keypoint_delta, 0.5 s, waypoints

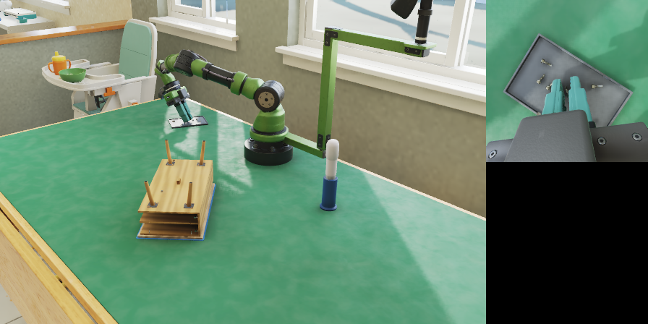R -225 697 1905, 42 87 -26, -51 -1 -86, 11. Camera 717, 0 42 91, 100 0 0

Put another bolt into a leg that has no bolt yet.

R500499500494500491506500510
